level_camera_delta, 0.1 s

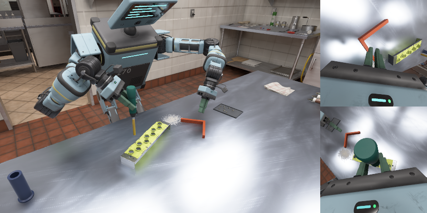R -106 364 654, 71 70 -4, -6 0 -100, 29. L 219 518 868, -30 85 -43, -71 -50 -50, 7. Base. Camera 601, 0 49 87, 100 0 0

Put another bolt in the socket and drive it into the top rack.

R500499500500500500471 L546505528518482506501
